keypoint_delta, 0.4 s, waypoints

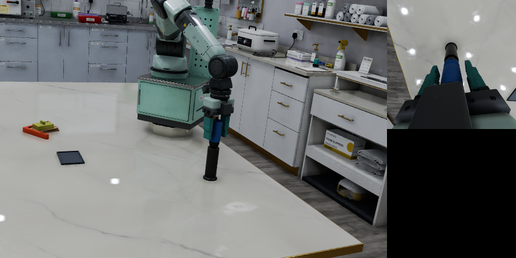R 115 440 1426, 0 100 0, -78 0 -63, 58. Camera 598, 3 29 96, 100 -10 0

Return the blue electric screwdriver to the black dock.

R500490500503500503496500497
